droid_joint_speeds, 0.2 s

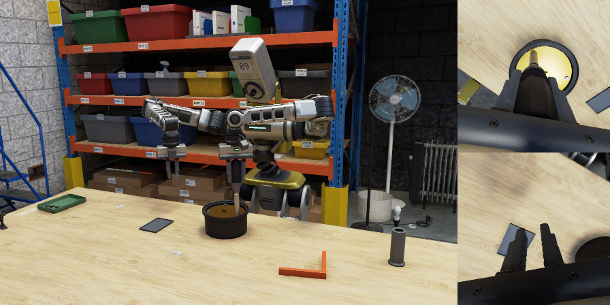R joints 124 63 -120 121 -77 83 -165, 369 -262 163, -1 1 -100, -61 79 1, 19. L joints 113 20 -104 87 -69 85 94, 461 57 209, 1 0 -100, 51 -86 0, 34. Torso joints 332. Base. Camera 1634 596 602, -88 -42 -23, -43 90 -3

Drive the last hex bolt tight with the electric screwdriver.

[0.00, 0.00, 0.00, 0.00, 0.00, 0.00, 0.00, 0.82, -0.01, 0.01, 0.00, 0.00, -0.01, -0.01, 0.00, 0.78, 0.000, 0.000, 0.000, 0.00]
